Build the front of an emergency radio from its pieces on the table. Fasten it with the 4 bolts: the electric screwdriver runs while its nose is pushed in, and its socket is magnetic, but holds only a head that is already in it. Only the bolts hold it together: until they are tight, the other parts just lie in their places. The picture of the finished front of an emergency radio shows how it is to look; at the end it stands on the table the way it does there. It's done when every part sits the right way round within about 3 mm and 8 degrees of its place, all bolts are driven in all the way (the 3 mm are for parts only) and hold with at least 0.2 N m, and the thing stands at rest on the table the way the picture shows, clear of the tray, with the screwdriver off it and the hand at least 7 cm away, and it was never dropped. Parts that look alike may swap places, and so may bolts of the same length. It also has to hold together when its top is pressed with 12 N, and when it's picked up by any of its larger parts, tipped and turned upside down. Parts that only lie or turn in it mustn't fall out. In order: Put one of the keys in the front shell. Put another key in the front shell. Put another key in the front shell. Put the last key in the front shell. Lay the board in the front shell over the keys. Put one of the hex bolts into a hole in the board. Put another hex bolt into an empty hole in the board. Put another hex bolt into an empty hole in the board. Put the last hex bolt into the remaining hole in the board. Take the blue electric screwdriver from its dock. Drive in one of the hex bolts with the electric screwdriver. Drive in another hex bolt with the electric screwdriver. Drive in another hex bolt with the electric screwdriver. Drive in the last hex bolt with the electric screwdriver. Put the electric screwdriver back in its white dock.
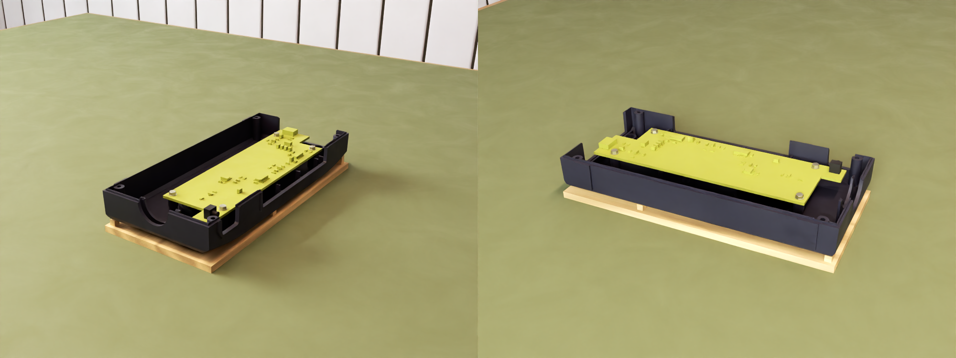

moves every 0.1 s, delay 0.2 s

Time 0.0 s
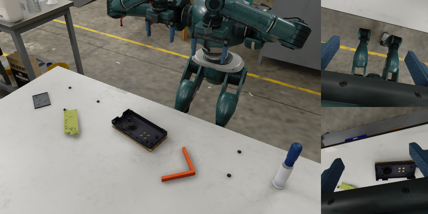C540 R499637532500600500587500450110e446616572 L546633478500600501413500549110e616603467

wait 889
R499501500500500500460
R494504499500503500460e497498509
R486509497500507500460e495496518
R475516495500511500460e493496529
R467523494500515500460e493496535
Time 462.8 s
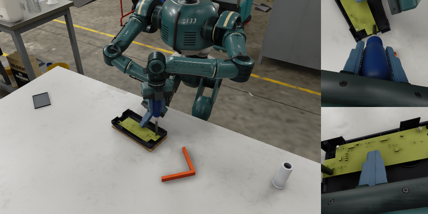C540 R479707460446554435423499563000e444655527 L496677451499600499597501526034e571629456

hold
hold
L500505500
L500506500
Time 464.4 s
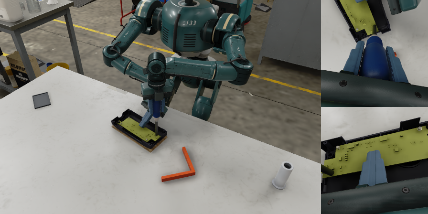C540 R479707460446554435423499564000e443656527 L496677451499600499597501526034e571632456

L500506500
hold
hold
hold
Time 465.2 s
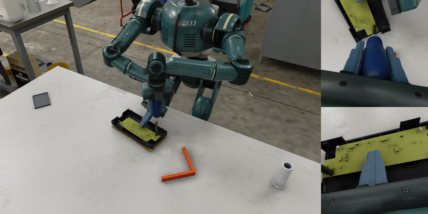C540 R479707460446554435423499564000e443657527 L496677451499600499596501526034e571633456

L500496499
L500491500
L499487500
L498481499
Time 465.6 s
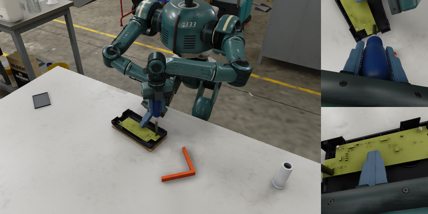C540 R479707460446554435423499563000e443657527 L496676451499600499597501526034e571634456

L496483498
L489487492
L480493485
L477501483500500499500
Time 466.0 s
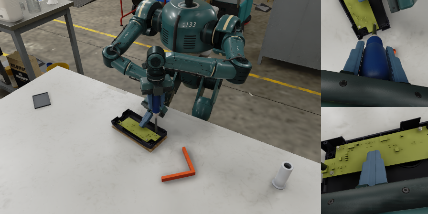C540 R479707460446554435423499563000e443657527 L495670450499600499597501526034e567630456

L480508485
L488512491500500500500
L495514496
L499510499
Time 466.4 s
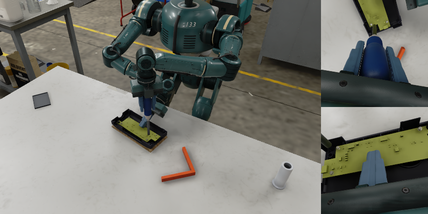C540 R479707460446554435423499563000e443657527 L486671444500600500597500526034e558630458

L500504500
hold
hold
hold
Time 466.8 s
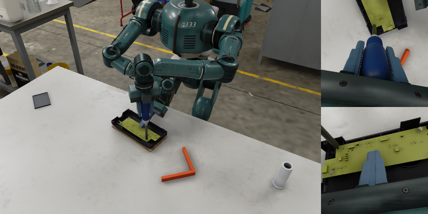C540 R479707460446554435423499563000e443657527 L486674443500600499597500526034e558631458

hold
hold
hold
hold
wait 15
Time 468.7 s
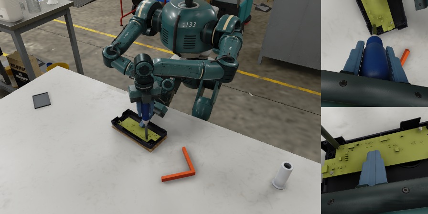C540 R479707460446554435423499563000e443657527 L486674443500600499597500526034e558631458

hold
hold
hold
hold
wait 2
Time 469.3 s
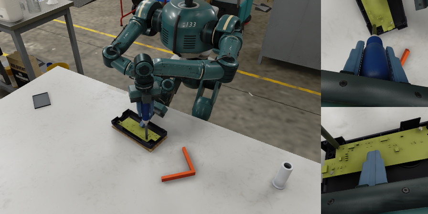C540 R479707460446554435423499563000e443657527 L486674443500600499597500526034e558631458

hold
hold
hold
hold
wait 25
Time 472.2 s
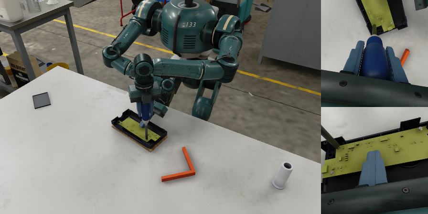C540 R479707460446554435423499563000e443657527 L486674443500600499597500526034e558631458

L499500498501500499500
hold
L499499499
L500499499
hold
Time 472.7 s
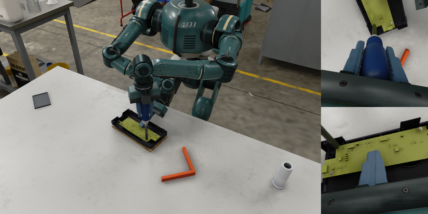C540 R479707460446554435423499563000e443657527 L485674443501600500597499526034e557631458

hold
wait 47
L499500501499500499500
hold
L499499501
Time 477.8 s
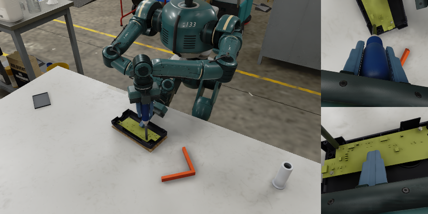C540 R479707460446554435423499563000e443657527 L485674443501600500597499526034e557631459

hold
hold
hold
hold
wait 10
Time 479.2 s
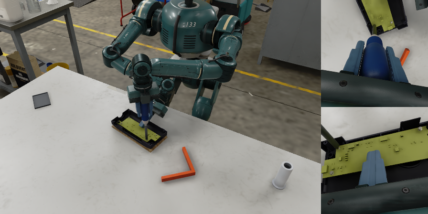C540 R479707460446554435423499563000e443657527 L485674443502600499597499526034e557631459

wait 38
L500501500
L500503500
L500505500
L500506500
L500507500
